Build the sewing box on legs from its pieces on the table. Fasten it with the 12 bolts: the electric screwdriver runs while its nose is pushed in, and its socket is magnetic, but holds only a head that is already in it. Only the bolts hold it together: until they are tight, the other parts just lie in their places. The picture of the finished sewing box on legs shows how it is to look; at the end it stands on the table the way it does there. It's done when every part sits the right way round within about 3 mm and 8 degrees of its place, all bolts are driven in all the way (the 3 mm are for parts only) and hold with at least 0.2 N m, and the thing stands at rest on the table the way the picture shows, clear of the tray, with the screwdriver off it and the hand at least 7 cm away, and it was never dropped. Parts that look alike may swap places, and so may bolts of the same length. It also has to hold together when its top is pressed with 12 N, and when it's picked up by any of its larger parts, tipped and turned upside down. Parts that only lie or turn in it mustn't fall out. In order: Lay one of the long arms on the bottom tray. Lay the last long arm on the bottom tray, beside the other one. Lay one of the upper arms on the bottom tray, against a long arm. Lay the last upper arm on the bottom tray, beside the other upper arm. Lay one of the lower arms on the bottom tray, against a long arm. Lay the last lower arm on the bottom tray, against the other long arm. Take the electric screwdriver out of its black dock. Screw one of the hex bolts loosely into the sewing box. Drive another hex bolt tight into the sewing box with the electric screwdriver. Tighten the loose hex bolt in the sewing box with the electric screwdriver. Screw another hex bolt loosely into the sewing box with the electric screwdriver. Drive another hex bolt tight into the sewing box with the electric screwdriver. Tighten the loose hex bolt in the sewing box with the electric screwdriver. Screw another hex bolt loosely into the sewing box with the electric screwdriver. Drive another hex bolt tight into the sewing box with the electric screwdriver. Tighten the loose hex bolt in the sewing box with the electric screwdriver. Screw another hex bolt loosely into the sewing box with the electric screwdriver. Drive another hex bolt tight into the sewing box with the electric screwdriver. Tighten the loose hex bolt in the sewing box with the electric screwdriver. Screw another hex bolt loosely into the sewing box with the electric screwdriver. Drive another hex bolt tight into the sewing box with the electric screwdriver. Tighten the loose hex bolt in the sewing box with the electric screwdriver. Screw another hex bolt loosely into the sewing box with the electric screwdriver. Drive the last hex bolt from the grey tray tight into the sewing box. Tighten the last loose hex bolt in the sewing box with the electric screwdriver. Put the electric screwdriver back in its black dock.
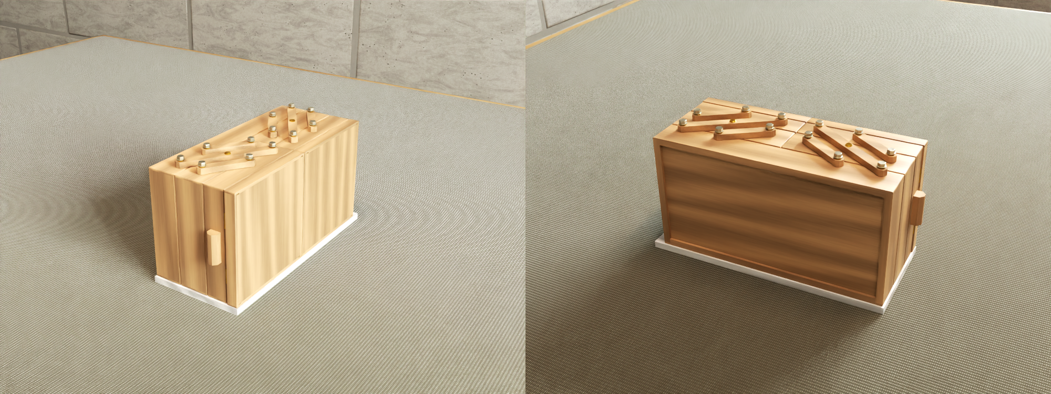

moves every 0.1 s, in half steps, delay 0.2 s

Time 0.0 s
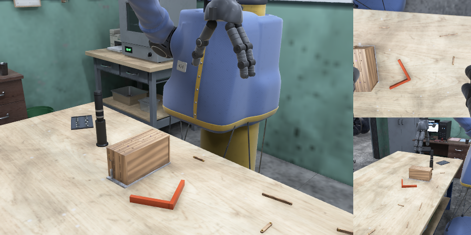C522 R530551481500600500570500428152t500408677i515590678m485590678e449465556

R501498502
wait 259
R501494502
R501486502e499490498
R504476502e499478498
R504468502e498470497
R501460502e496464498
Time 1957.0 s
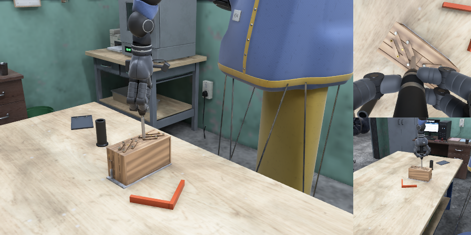C522 R472592504497600506483506402015t500477659i515515658m485513659e438459589

hold
hold
hold
hold
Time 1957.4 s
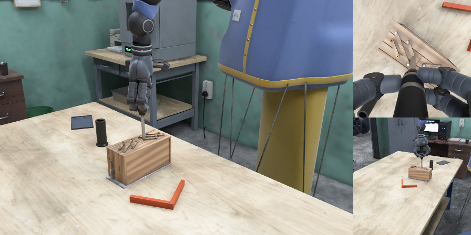C522 R472592504497600506483506402015t500477659i515515658m485513659e438459589

hold
hold
hold
hold
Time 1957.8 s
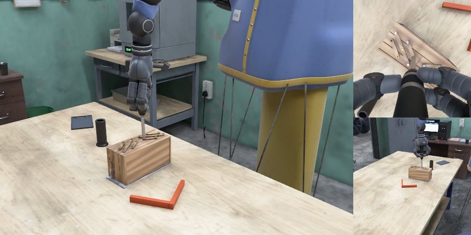C522 R472592504497600506483506402015t500477659i515515658m485513659e438459589

hold
hold
hold
hold
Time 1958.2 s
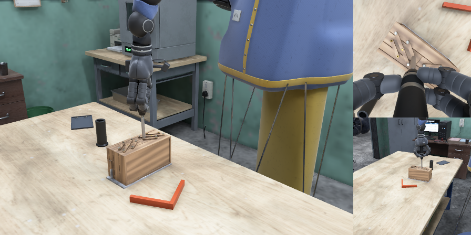C522 R472592504497600506483506402015t500477659i515515658m485513659e438459589

hold
hold
hold
hold
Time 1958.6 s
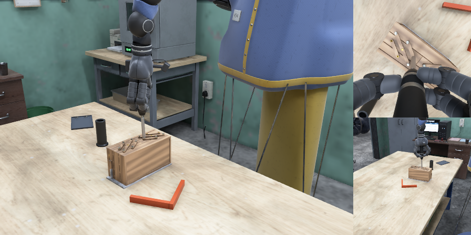C522 R472592504497600506483506402015t500477659i515515658m485513659e438459589

hold
hold
hold
hold
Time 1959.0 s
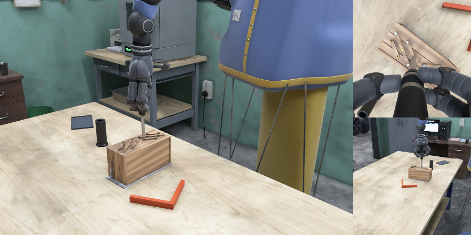C522 R472592504497600506483506402015t500477659i515515658m485513659e438459589

hold
hold
hold
hold
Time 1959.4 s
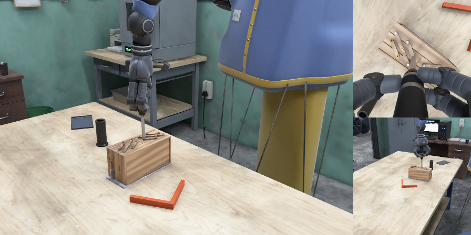C522 R472592504497600506483506402015t500477659i515515658m485513659e438459589

hold
hold
hold
hold
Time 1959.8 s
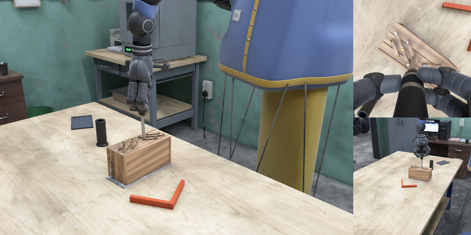C522 R472592504497600506483506402015t500477659i515515658m485513659e438459589

hold
hold
hold
Rm500492497
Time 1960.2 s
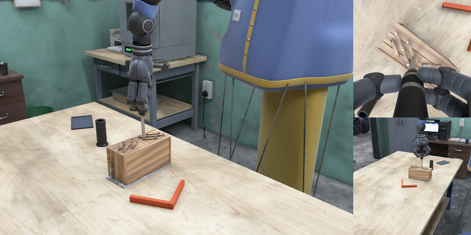C522 R472592504497600506483506402015t500477659i515515658m485513659e438459589

hold
hold
hold
hold
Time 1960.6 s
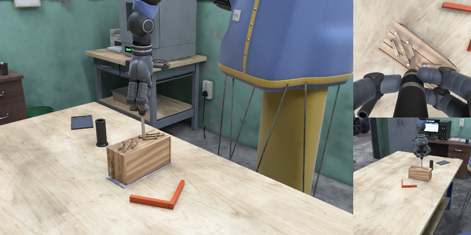C522 R472592504497600506483506402015t500477659i515515658m485513659e438459589

hold
hold
hold
hold
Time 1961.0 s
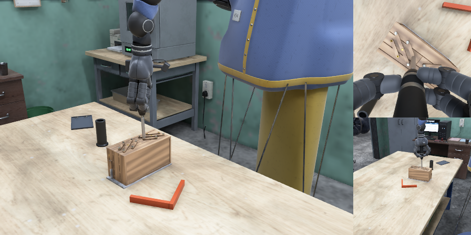C522 R472592504497600506483506402015t500477659i515515658m485513659e438459589

hold
hold
hold
hold
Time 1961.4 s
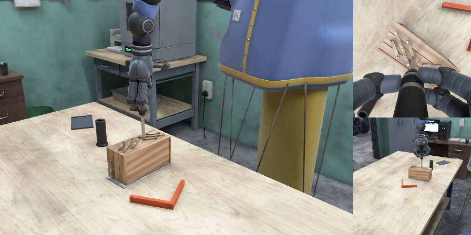C522 R472592504497600506483506402015t500477659i515515658m485513659e438459589

hold
hold
hold
R502500500
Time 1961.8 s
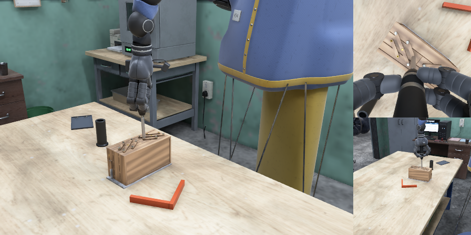C522 R472592504497600506483506402015t500477659i515515658m485513659e438459589

R498498500500500496500e496502508
R490500502498500488500
R482502506494500480500
R472504510492500472500
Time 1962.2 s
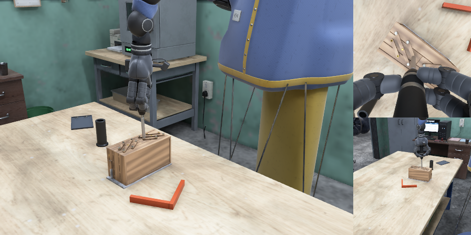C522 R471591504500600506483506402015t500477659i515515658m485513659e437459592

R466506512490502468500m500491496
R468510512490502468500m500492496
R474510508492500472500
R484504504494500480500
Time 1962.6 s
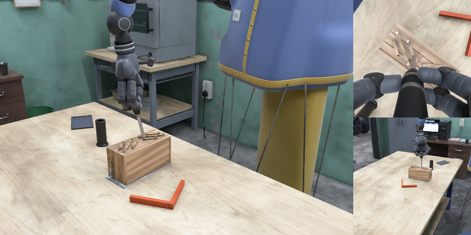C522 R465592506520598500483504401015t500476659i515515658m485513660e428469608

R490496500498500490500
R496486494e502494500
R498476488500500504500
R502468486502500508500t500512494
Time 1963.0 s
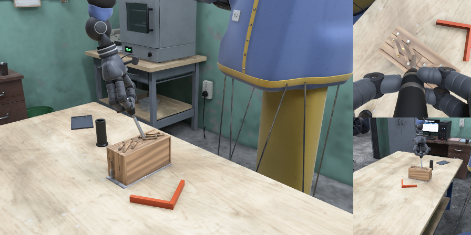C522 R462592507532595497484503401015t500477659i515515658m485513660e426472612

R502470486502500510500
hold
R502494498
hold
